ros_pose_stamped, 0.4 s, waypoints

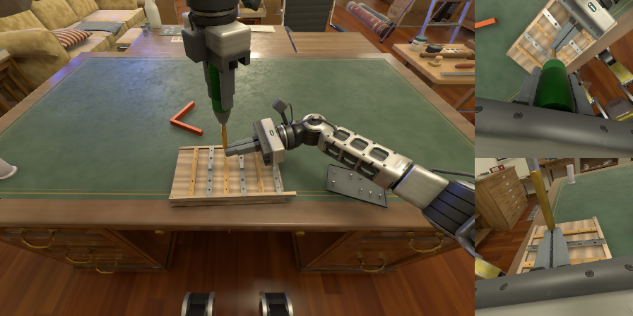R 441 19 105, -17 97 -17, 99 17 0, 2. L 438 31 256, 0 -1 -100, -82 -58 0, 38. Base. Head 0 50. Camera 117 0 461, 64 0 -77, 0 -100 0
right_pose: {position: {x: 0.4410, y: 0.0186, z: 0.1047}, orientation: {x: -0.492, y: -0.584, z: -0.415, w: 0.495}}
right_gripper: {position: 0.0016}
left_pose: {position: {x: 0.4382, y: 0.0310, z: 0.2559}, orientation: {x: 0.888, y: -0.460, z: 0.001, w: 0.002}}
left_gripper: {position: 0.0375}
base: {forward: 0.0000, left: 0.0000, turn_left: 0.000}
head: {pan: -0.002, tilt: 0.872}

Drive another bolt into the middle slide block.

right_pose: {position: {x: 0.4408, y: 0.0184, z: 0.1043}, orientation: {x: -0.492, y: -0.583, z: -0.416, w: 0.496}}
right_gripper: {position: 0.0000}
left_pose: {position: {x: 0.4376, y: 0.0296, z: 0.2555}, orientation: {x: 0.949, y: -0.316, z: 0.001, w: -0.001}}
left_gripper: {position: 0.0000}
base: {forward: -0.0003, left: 0.0000, turn_left: 0.000}
head: {pan: -0.001, tilt: 0.872}
